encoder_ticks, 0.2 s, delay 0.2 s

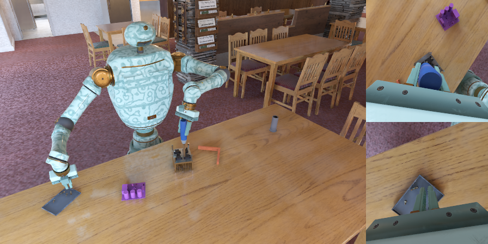R joints 17 50 1 80 100 -138 -132, 362 -544 46, -24 2 -97, 8 100 0, 7. L joints 94 27 -87 101 111 -86 28, 495 26 235, 12 -32 -94, -94 -35 0, 32. Torso joints 321. Base. Camera 1410 -492 930, -74 42 -52, 50 86 -2
2245,2616,2063,2954,3185,480,541,7,3118,2358,1060,3192,3307,1072,2370,32,321,0,0,2048

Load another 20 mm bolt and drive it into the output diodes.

2274,2576,2053,2895,3096,527,456,9,3168,2358,1073,3191,3370,1037,2385,0,321,0,0,2048
